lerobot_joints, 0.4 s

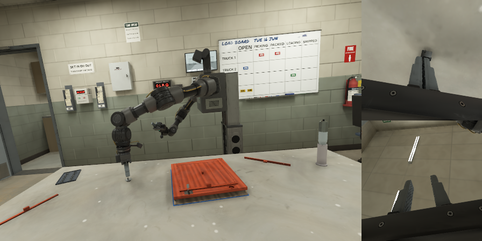R joints 40 34 -92 78 59 47 -103, 525 -114 177, 29 79 54, -94 34 0, 34. L joints 83 43 -113 49 -66 14 123, 582 539 37, 0 1 -100, -40 92 0, 2. Torso joints 726. Base. Camera 266 1361 428, 2 -99 -16, -100 0 -9
{"right_j1.pos": 39.6, "right_j2.pos": 34.0, "right_j3.pos": -91.9, "right_j4.pos": 77.8, "right_j5.pos": 58.8, "right_j6.pos": 46.8, "right_j7.pos": -103.1, "right_grip.pos": 31, "left_j1.pos": 83.4, "left_j2.pos": 43.5, "left_j3.pos": -112.9, "left_j4.pos": 48.6, "left_j5.pos": -65.8, "left_j6.pos": 13.6, "left_j7.pos": 122.7, "left_grip.pos": 2, "t1.pos": 725.7, "forward.pos": 0.0, "left.pos": 0.0, "turn_left.pos": 0.0}

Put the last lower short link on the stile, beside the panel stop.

{"right_j1.pos": 39.6, "right_j2.pos": 34.0, "right_j3.pos": -91.9, "right_j4.pos": 77.9, "right_j5.pos": 58.8, "right_j6.pos": 46.8, "right_j7.pos": -103.1, "right_grip.pos": 31, "left_j1.pos": 84.0, "left_j2.pos": 43.9, "left_j3.pos": -112.7, "left_j4.pos": 49.3, "left_j5.pos": -66.3, "left_j6.pos": 13.3, "left_j7.pos": 122.8, "left_grip.pos": 0, "t1.pos": 725.8, "forward.pos": 0.0, "left.pos": 0.0, "turn_left.pos": 0.0}
